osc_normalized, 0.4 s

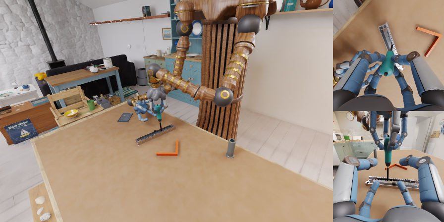R 536 -215 139, 9 100 1, 70 -6 -71, 89, tips 0 -54 179, 55 0 179, 0 55 179, -55 0 179. L 546 -99 208, -8 -9 -99, -19 98 -7, 29, tips 0 23 177, 25 0 179, 2 -25 179, -24 -1 175. Base. Camera 1161 658 737, -59 -65 -49, -71 70 -7

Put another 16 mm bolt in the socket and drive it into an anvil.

[0.000, 0.000, 0.000, 0.000, 0.000, 0.000, 0.08, 0.000, 0.000, 0.000, 0.000, 0.000, 0.000, 0.000, 0.000, 0.000, 0.000, 0.000, 0.000, 0.000, 0.000, 0.000, 0.000, 0.000, 0.000, 0.86, 0.000, 0.000, 0.000, 0.000, 0.000, 0.000, 0.000, 0.000, 0.000, 0.000, 0.000, 0.000, 0.000, 0.000, 0.000]
